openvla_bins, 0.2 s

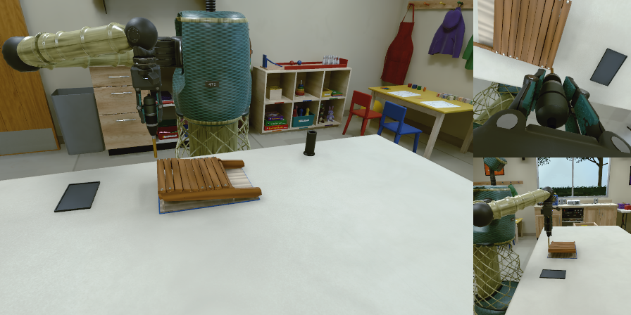R -267 -133 892, -2 89 45, -97 10 -24, 35. Base. Camera 517, 2 -89 -45

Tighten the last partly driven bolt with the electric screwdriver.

129 128 128 128 128 128 58 128 128 128
